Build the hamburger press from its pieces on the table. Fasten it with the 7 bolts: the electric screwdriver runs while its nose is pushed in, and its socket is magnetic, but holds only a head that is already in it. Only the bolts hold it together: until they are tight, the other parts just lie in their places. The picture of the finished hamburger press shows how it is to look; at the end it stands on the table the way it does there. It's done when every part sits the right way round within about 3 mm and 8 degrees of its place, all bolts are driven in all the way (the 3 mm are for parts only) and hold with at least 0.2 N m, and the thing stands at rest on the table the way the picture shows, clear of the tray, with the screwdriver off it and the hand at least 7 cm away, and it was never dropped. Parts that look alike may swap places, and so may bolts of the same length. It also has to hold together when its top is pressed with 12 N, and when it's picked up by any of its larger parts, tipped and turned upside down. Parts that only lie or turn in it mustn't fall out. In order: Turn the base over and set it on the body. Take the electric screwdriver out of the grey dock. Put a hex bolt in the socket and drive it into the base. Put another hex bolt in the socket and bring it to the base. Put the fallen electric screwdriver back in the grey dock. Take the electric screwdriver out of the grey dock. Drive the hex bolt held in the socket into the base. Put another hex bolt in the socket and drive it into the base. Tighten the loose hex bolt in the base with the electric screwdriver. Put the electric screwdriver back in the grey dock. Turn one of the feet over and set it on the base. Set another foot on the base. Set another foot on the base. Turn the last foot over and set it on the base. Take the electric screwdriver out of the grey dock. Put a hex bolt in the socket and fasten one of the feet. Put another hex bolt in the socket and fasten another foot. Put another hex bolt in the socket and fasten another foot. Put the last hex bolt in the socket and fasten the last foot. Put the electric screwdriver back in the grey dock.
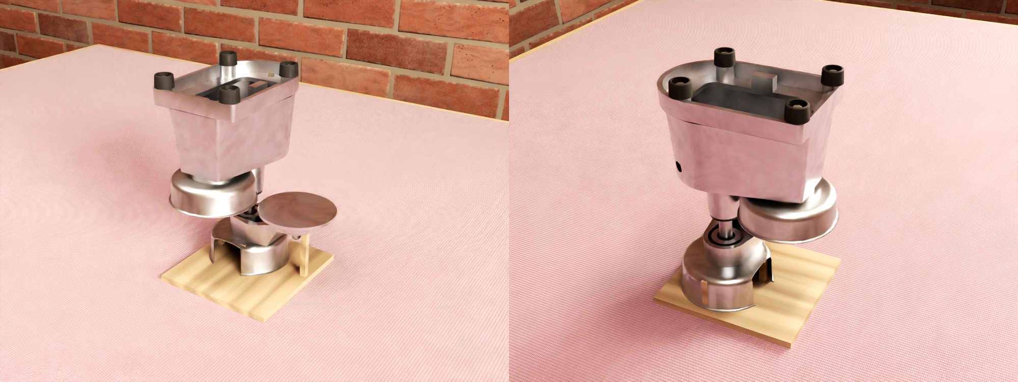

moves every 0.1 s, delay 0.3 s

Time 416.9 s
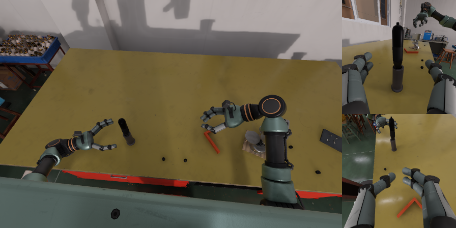C558 R534637325424564515519500598014t500484646i512515647m488515646e576629243 L428664328595501533533500405117t500568646i512434647m488434647e396618249

hold
hold
hold
hold
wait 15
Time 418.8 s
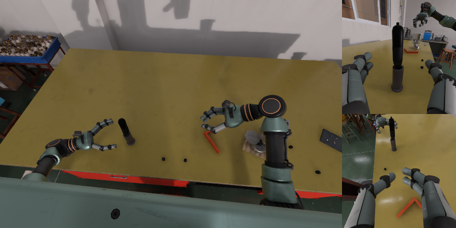C558 R534637325424564515519500598014t500484646i512515646m488515646e576629243 L428664328595501533533500405117t500568646i512434647m488434647e396618249

hold
hold
hold
hold
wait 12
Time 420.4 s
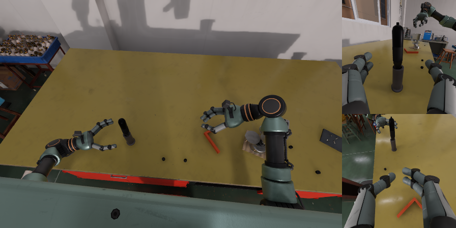C558 R534637325424564515519500598014t500484646i512515647m488515646e576629243 L428664328595501533533500405117t500568646i512434647m488434647e396618249

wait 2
L501499499t500498500i500501500m500502500
L503499500t500496501i500502501m500502501
L506499502499500501500t500490502i500507502m500507502
L511500505497500502500t500484502i500512502m500512502
L516501507496500502500t500478502i500517502m500517502
L519501507497500502500t500482500i500514501m500514501
L519501507498499502500t500484499i500514500m500514500
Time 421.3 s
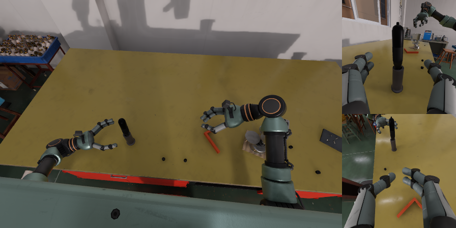C558 R534637325424564515519500598014t500484646i512515646m488515646e576629243 L430664328595502533533499405107t500561647i512438648m488438648e396619248

L517500505t500491498i500509499
L515500504499500500500t500488497i500511498m500511498
L511499503t500489496i500511497m500511497
L507499502t500504499i500502498m500502498
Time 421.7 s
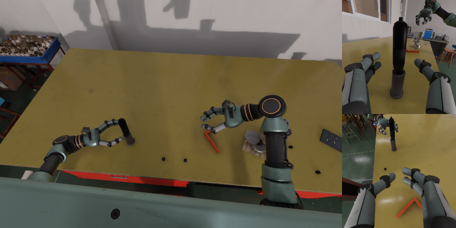C558 R534637325424564515519500598014t500484646i512515646m488515646e576629243 L437665332594505533533496406067t500539647i512456649m488455649e399621248

Li500498499
hold
L500499499
Lt500502500
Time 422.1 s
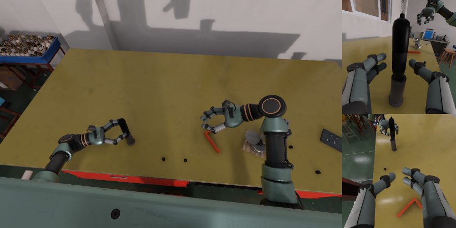C558 R534637325424564515519500598014t500484646i512515646m488515646e576629243 L441666333594505533533495406052t500533645i512465646m488464646e401622248

hold
hold
L501499499
hold
hold
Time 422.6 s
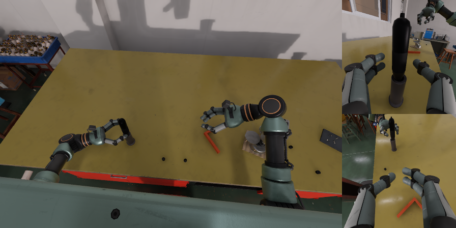C558 R534637325424564515519500598014t500484646i512515647m488515646e576629243 L441666333594505533533495406062t500540645i512462646m488462646e401622248

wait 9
L500499499500500501500
L499499499
L499499499500500501500
Lt500497500i500502500m500502500
Lt500495500i500505500m500505500
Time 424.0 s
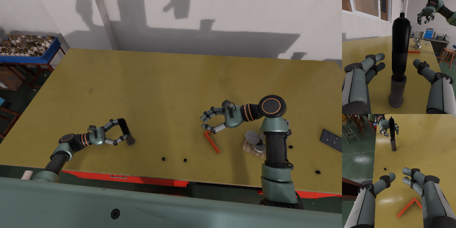C558 R534637325424564515519500598014t500484646i512515646m488515646e576629243 L441666333594506533533496406062t500540645i512462646m488462646e400621248

hold
Lt500495500i500505500m500505500
Lt500495500i500505500m500505500
Lt500495500i500505500m500505500
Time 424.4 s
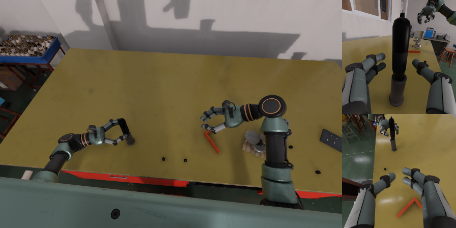C558 R534637325424564515519500598014t500484646i512515646m488515646e576629243 L441666333594507533533496406055t500536645i512465646m488465646e400621248

Lt500495500i500505500m500505500
Lt500495500i500505500m500505500
Lt500495500i500505500m500505500
Lt500495500i500505500m500505500
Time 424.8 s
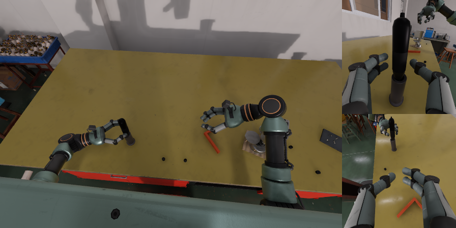C558 R534637325424564515519500598014t500484646i512515646m488515646e576629243 L441666333594507533533496406044t500531645i512470646m488470647e400621248

Lt500495500i500504500m500505500
Lt500495500i500504500m500505500
Lt500501500i500504500m500505500
L500499499t500501500i500504500m500505500
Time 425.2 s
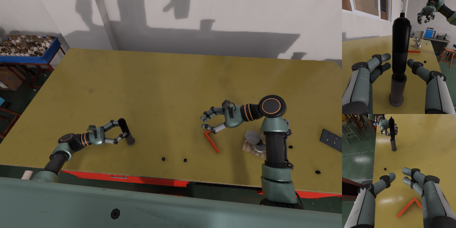C558 R534637325424564515519500598014t500484646i512515646m488515646e576629243 L441666333594507533533496406033t500525645i512476646m488476647e400621248

Lt500497499i500501500m500502499
Lt500485496i500507498m500507498
Lt500476491i500513495m500513495
Lt500474489i500518493m500518493
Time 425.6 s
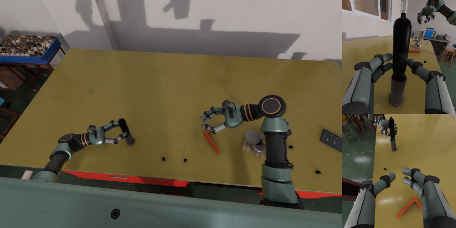C558 R534637325424564515519500598014t500484646i512515646m488515646e576629243 L441666333594507533533496406030t500526646i512479646m488479647e400621248

Lt500476490
Li500519493m500520493
hold
hold
